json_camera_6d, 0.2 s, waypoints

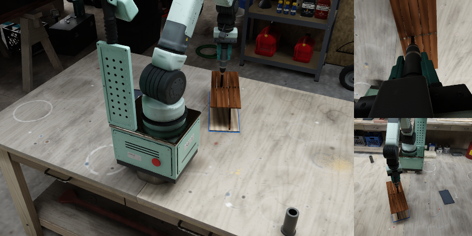R 199 -262 1604, 0 81 59, 100 5 -7, 31. Camera 1003, -1 -81 -58
{"arm": {"position": [0.199, -0.262, 1.604], "rotation": [0.083, -0.589, 0.804, 0.997, 0.046, -0.069], "gripper": 0.031}}

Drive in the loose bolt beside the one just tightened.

{"arm": {"position": [0.199, -0.260, 1.605], "rotation": [0.083, -0.588, 0.804, 0.997, 0.046, -0.070], "gripper": 0.000}}
